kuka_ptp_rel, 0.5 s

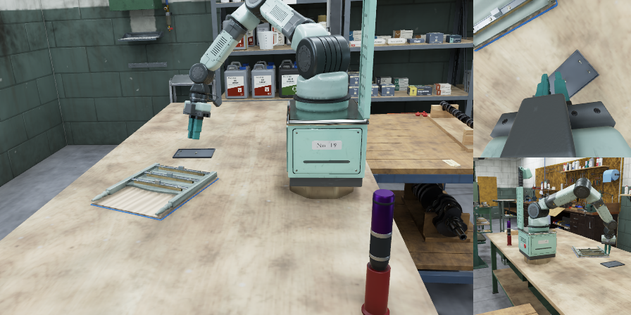R joints 62 61 39 100 -33 32 -67, 442 -255 848, 15 24 -96, 83 -55 -1, 14. Camera 81 1213 1284, 13 -93 -33, -99 -12 -5

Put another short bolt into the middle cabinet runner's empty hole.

PTP_REL {A1 6.01, A2 9.98, A3 5.75, A4 -10.57, A5 1.80, A6 7.79, A7 -13.80}
GRIP(10.8)
